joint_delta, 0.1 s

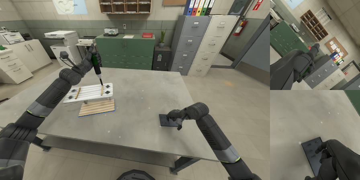R joints 27 32 -23 108 44 -89 -6, 445 -200 805, -15 -13 -98, 77 60 -20, 47, tips 15 5 123, 15 89 124, 7 43 74, -10 40 66, -22 39 59. L joints 47 53 -27 97 50 -16 101, 632 276 1180, 54 -84 9, -83 -55 -13, 0, tips 65 -95 80, 22 -42 78, 5 -40 78, -11 -36 76, -29 -45 77. Torso joints 278. Base. Head 7 38. Camera 103 12 1377, 75 10 -65, 13 -99 -1

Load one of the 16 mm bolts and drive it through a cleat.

R501499500499500500500500t500500500i500500500m500500500r500500500l500500500 L494496499497497503498501t499500500i501500495m500498495r500500495l500500499 B500500500
